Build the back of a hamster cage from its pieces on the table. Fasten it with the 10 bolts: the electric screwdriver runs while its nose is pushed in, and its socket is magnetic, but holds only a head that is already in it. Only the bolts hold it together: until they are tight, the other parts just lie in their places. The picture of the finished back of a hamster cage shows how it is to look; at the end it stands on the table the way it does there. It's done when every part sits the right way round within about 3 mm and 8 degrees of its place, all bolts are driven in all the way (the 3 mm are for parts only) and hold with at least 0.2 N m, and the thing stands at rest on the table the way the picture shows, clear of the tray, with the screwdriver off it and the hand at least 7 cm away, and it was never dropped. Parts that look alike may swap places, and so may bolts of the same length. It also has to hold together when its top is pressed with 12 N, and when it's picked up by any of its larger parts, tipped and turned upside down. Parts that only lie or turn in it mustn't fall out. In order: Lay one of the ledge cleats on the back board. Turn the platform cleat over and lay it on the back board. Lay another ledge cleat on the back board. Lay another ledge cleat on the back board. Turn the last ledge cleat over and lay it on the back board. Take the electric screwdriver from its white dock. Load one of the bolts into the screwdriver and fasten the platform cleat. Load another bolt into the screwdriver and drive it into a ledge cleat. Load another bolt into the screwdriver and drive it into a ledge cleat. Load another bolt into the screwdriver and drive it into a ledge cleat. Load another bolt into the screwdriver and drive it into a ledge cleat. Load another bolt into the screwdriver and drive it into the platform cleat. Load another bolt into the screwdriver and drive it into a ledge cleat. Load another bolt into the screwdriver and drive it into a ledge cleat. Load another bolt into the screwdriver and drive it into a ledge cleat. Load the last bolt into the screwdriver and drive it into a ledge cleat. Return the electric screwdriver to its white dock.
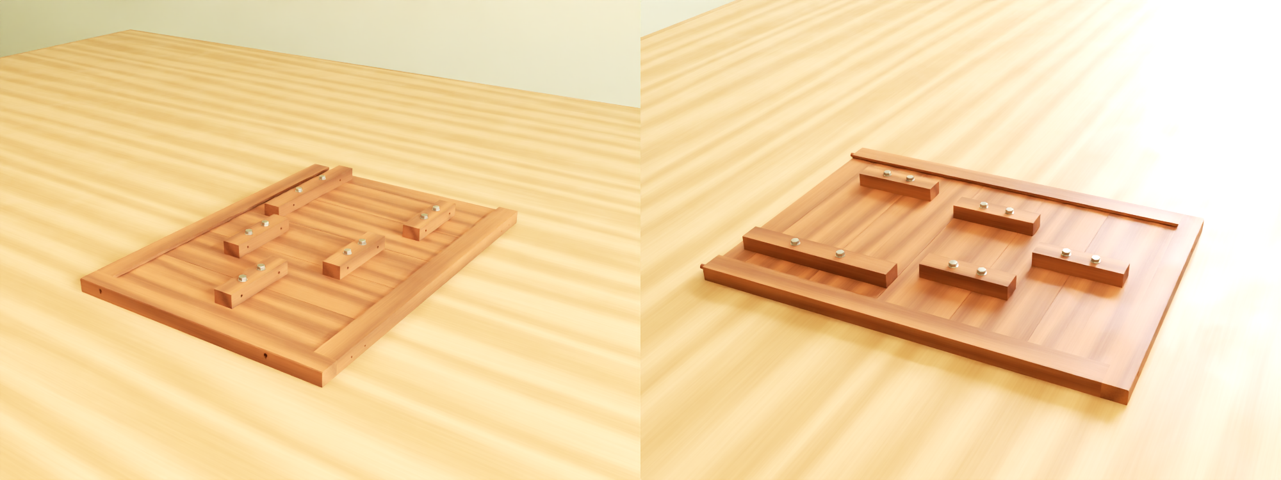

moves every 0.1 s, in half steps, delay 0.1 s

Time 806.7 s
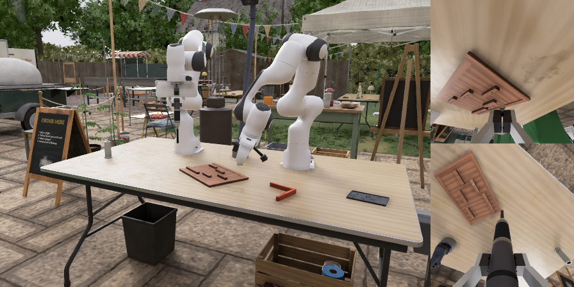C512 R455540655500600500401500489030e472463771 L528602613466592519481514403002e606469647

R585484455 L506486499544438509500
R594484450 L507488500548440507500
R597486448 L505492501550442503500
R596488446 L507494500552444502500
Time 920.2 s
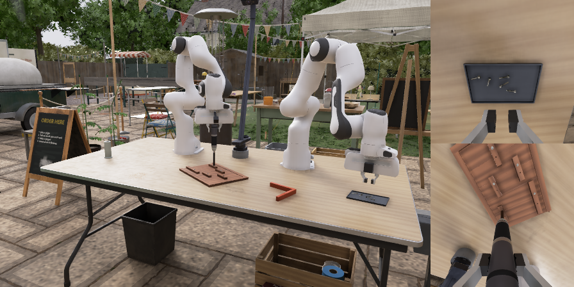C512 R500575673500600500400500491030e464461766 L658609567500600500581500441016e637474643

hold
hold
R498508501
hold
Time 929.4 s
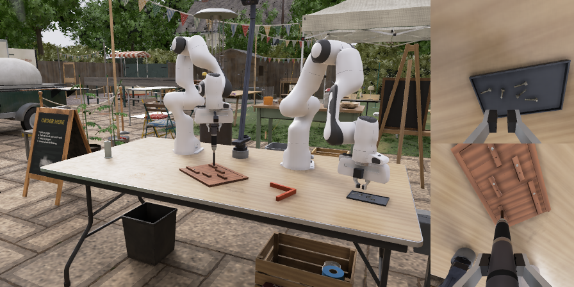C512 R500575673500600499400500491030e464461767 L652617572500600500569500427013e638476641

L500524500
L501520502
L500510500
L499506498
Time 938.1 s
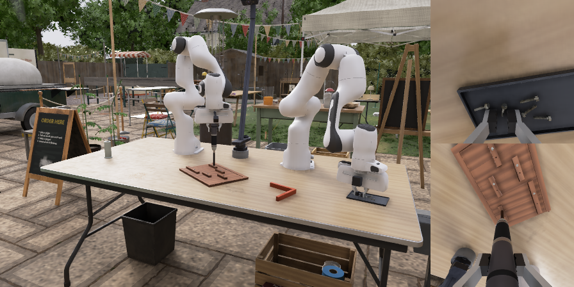C512 R500575673500600499400500491030e464461767 L652625572500600500569500427013e640481635

hold
hold
hold
L500496500
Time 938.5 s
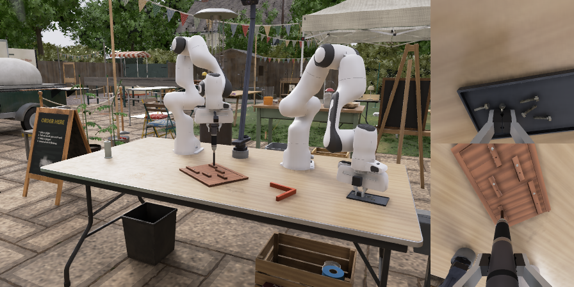C512 R500575673500600499400500491030e464461767 L652625572500600500569500427002e640481635

L500488500
L500480500
L501476502
L501478502
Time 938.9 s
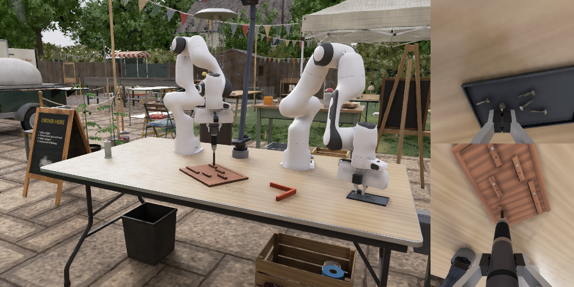C512 R500575673500600499400500491030e464461767 L652621572500600500569500427002e639479637

hold
hold
hold
hold
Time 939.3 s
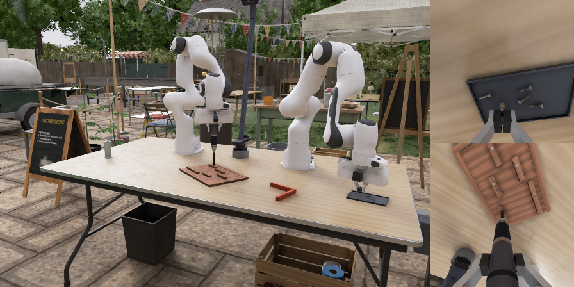C512 R500575673500600499400500491030e464461767 L652620572500600500569500427002e639478639

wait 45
R517502502499500510500 L490490503501492502500
R544504504499500526500 L473474509503482505500
R564508507498500536500 L447466517507466508500
R569512506498500536500 L418474527513450514500
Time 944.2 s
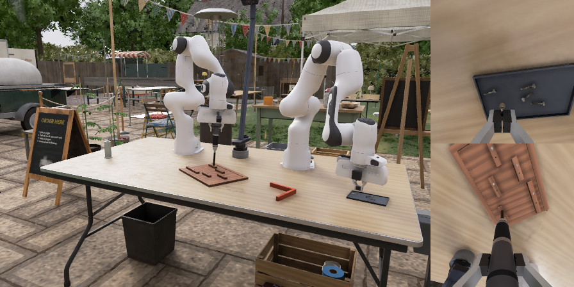C512 R504575673490600498401490491030e465461765 L650618573498600500573502432002e637476641

R569516506500498535500 L403482536516438516500
R569520506499498533500 L399484540519436517500
R560512504499500526500 L400482539521436516500
R550496503498500517500 L402482538524436514500
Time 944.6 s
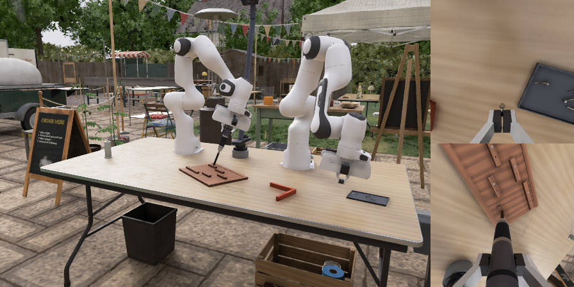C512 R519578675458591495410458492030e468465743 L628612580484598508595517475002e627470647

R533470485500500504500 L401482537527438514500
R515446461500498496500 L399482538531444517500
R503428441502500487500 L399482538532448519500
R500418433501500486500 L399480540535452521500
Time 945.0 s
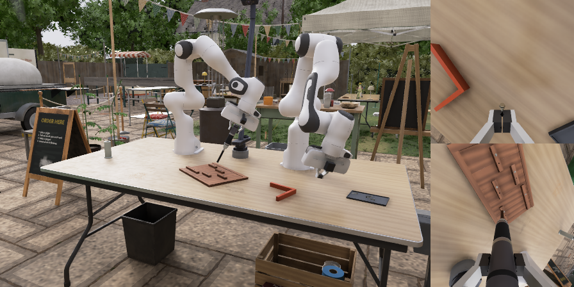C512 R525571670457590495410457491030e468465742 L607609588469594516593527523002e621467651

R504416431501500486500 L397482541539456524500
R507420433501500486500 L398486539540460525500e500504493
R506424431501500486500 L397488537541466527500
R506426423500500484500 L397488537543470530500
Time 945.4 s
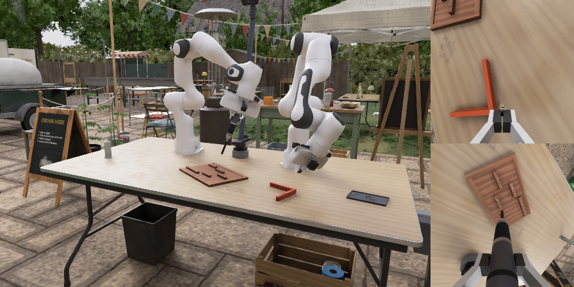C512 R526554656468595497406468491030e466465741 L586605597448581527575529559002e619468650

R505430416502500483500 L396488535545476534500
R507436413502500480500 L393488535547480537500
R509448407501500478500 L395486534547484537500
R505464402500502477500 L397484534548486539500e535548433
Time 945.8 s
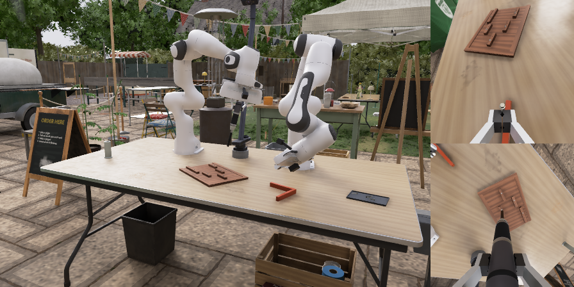C512 R528541641479598498403479490030e465468734 L566603603428559537559524577002e621471643

R506480406502500476500 L400482535548488539500
R508492414502500476500 L403482533550490538500
R508504438499500482500 L408482533542494533500
R505516465499500491500 L419484531534496527500
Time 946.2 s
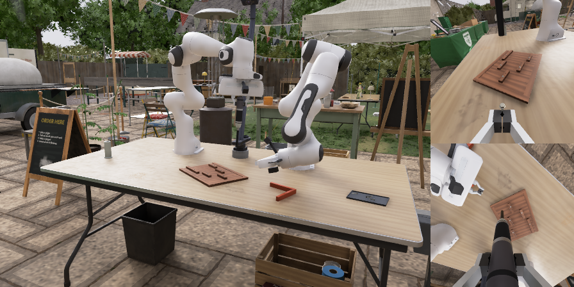C512 R529536621496600500401496490030e463475719 L545599610414523545548509587002e627482629

R505514488 L437486527521498516500e503538466
R501508497 L456490521
L477494511
hold
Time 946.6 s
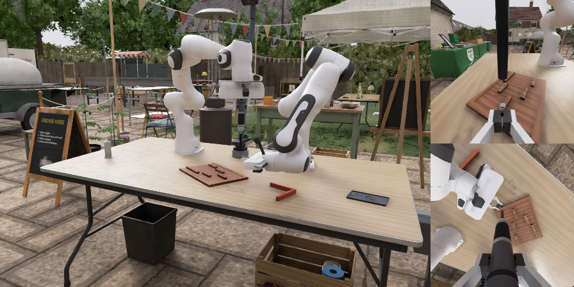C512 R530539616500600500401500490030e463478716 L531596616411505546546500589002e628490622

hold
L500500500
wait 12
R500510500
R501528497
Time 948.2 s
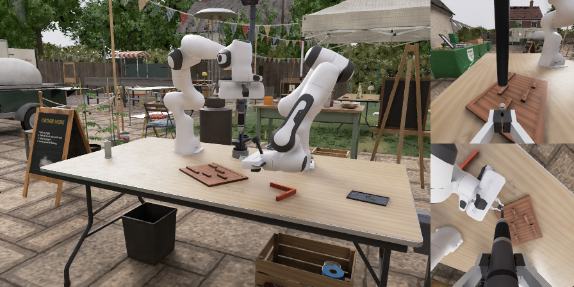C512 R530539616500600500401500490030e463478716 L530596616411505546546500589002e627490622

R501534497
R500526500
R501514502 L500498500
R500510500
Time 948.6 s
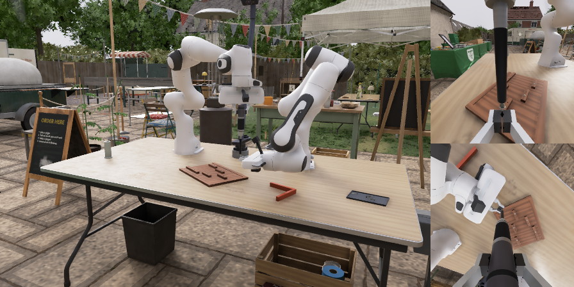C512 R530545616500600500401500490030e463479715 L530596616411505546546500589002e627490622

R500506500
L500500500501500502500
hold
R500504500
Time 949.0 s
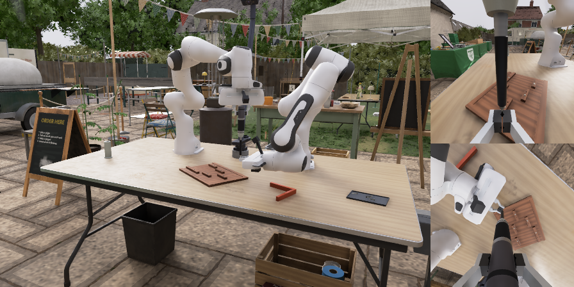C512 R530546616500600500401500490030e463479714 L530596616411505546546500589002e627490622

hold
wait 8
R504502500
R508502498499502498500
R506502499499532498500
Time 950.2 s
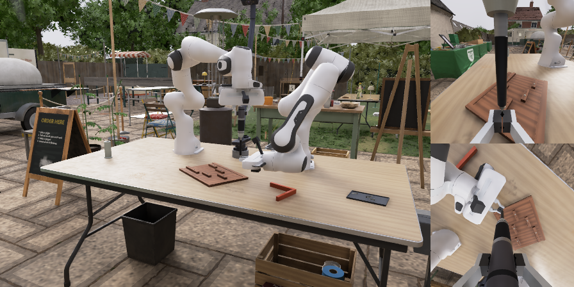C512 R530546616500600500401500490030e463479714 L530596616411504546546500589002e627490622

R499500498499576498500
R497500499499604498500
R497500499499610498500
R500500500498608501500
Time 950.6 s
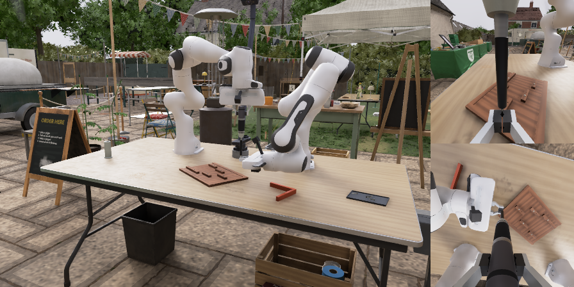C512 R530546616500600500407500537030e465479715 L530596616411504546546500589002e627490622

R501498502498606501500
R498498501498544501500
R499498498500456500500e488502495
R502500499500400500500
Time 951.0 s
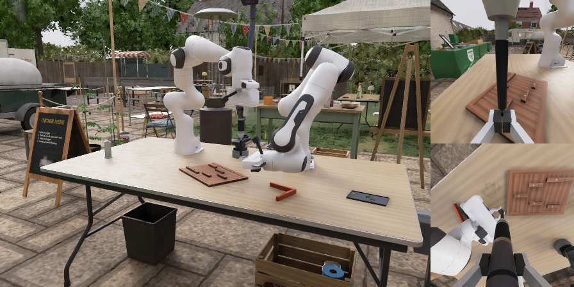C512 R530546616500600499442501582030e466478716 L530596616411504546546500589001e627490622

R502500499500390500500
R502500499499392498500
R502500499499392498500
R502500499499424498500
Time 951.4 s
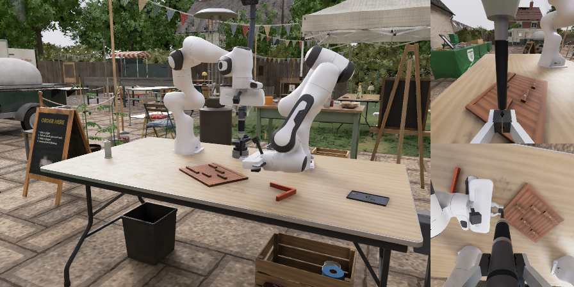C512 R531546616500600500403500524030e464479715 L530596616411504546546500589001e627490622

R503498501500468500500
R500498500499494498500
hold
hold
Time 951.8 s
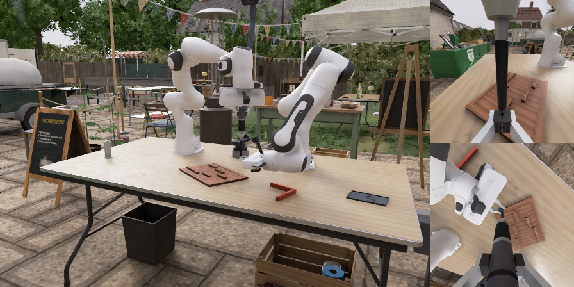C512 R531546616500600500401500489030e463479714 L530596616411504546546500589001e627490622

hold
hold
R502500499
hold
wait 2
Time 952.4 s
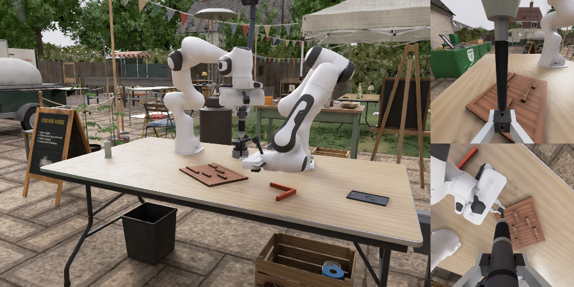C512 R531546616500600500401500489030e463479714 L530596616411504546546500589001e627490622

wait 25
R500500500 L498500501500500500515
hold
hold
hold
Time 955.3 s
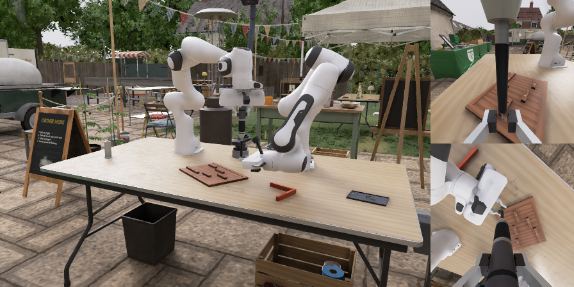C512 R531547616501600499401501489030e463479714 L530596616411504546546500589016e627490622

R495498503 L507500496
R476496514 L529500486498500497500
R453494527500502500500 L557500474497500490496
R434500541 L583502463495500480500
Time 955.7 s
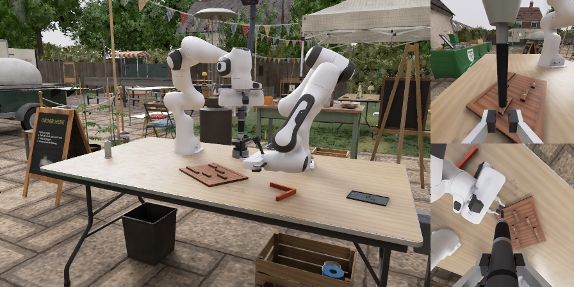C512 R527547618501600499401501489030e461476719 L534596615411506546546500589016e628487624

R424510553 L598508457493498472500
R421516560 L605508458491498464500
R424520560 L607508461490498462500
R424522560 L605508462489498460500
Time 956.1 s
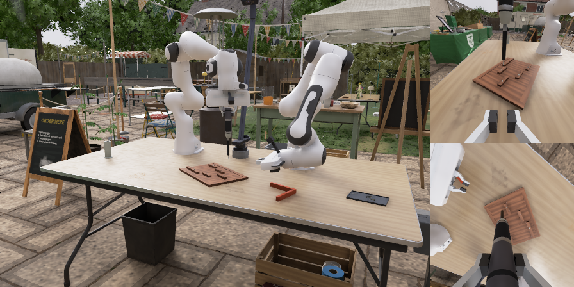C512 R514549627502600499401502490030e458468731 L552597607413524544544495590012e628480632

R421520562 L606510459490498462500
R421516562 L605508458489498460500
R421516562 L607510457489498460500
R422518561 L602510457487496461500
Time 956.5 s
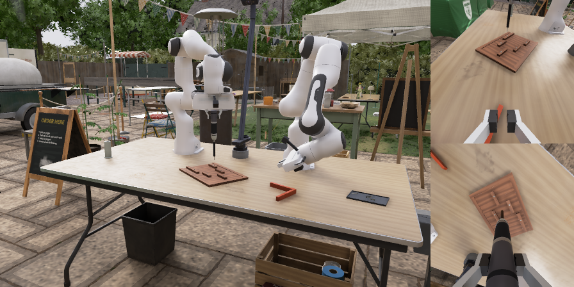C512 R497553640502600499401502490030e461463748 L574599599423550539540490591012e625472642

R424520560 L603510459487496461500
R425522562 L604512460487496461500e505490520
R426524559 L607514461487494461500
R437526551 L609518460487492461500
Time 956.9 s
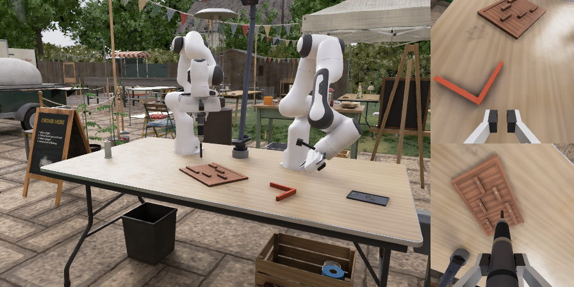C512 R481558653502600499401501490030e466462763 L596601591438572532534488593012e625470647

R452530542 L608516458485492462500
R471530526499500503500 L606518459485494462500
R486526513 L605520458485494462500
R496514505 L606522455485492462500
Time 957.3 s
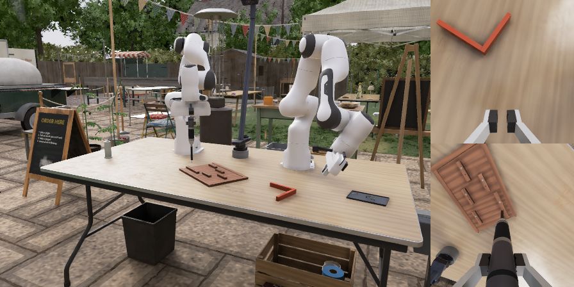C512 R470565661501600498400501490030e467462770 L619605583458588521525489596012e627470648

L607522454482492462500
L607520454482492462500
L604522456483492463500
L595526461484492468500e522522471
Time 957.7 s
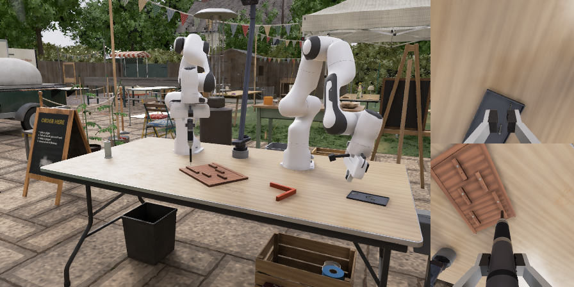C512 R470566662500600498400500490030e467462769 L642609573481598509517494598012e630472644

L578530471485494474500
L547532482491496484500
L518530492
L503518498498500497500
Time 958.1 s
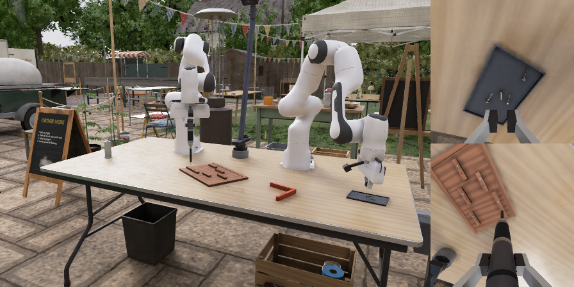C512 R470566662500600498400500490030e467462769 L658615567498600501512500599012e634477638

hold
L499500498
hold
hold
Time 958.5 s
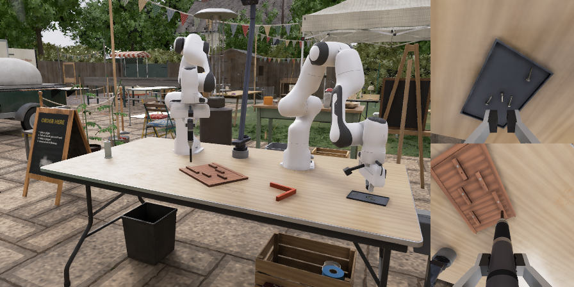C512 R470566662500600499400500490030e467462769 L659617567500600500512500599012e635478637

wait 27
R500502500
R499506505
R500510507
R500508504
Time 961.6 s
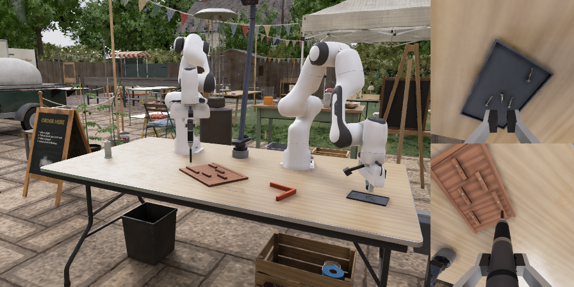C512 R469568663500600499400500490030e467462769 L659617567500600500512500599012e635478636

R499508503
R498506501
R500504500
R500504500
